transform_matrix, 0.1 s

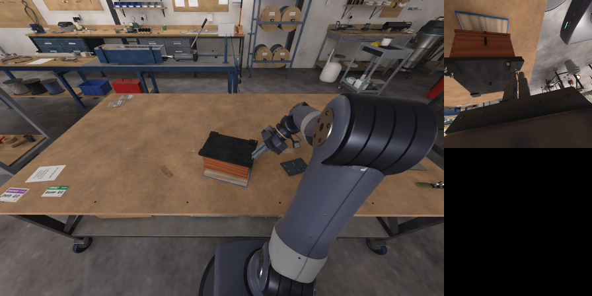R 435 12 238, -13 61 -78, -99 -16 4, 6. Base. Head 0 45. Camera 22 153 698, 70 0 -71, 0 -100 0
matrix: 0.097 -0.987 -0.128 0.435 -0.777 -0.155 0.610 0.012 -0.622 0.040 -0.782 0.238; gripper: 0.006
base: 0.000 0.000 0.000
head: -0.001 0.792

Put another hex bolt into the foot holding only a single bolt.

matrix: 0.160 -0.976 -0.145 0.430 -0.764 -0.216 0.608 0.014 -0.625 0.013 -0.780 0.225; gripper: 0.000
